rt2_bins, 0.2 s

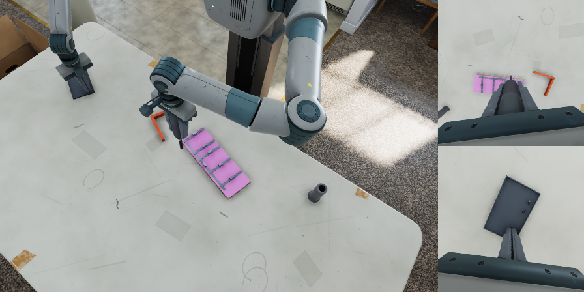R 556 -452 15, 0 0 -100, -99 17 0, 2. L 571 129 261, -1 0 -100, 0 -100 0, 37. Base. Camera 890 502 1056, -39 -26 -88, -60 80 3

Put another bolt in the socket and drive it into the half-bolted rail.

0 128 127 133 128 128 128 255 128 128 128 128 128 128 254 128 128 128
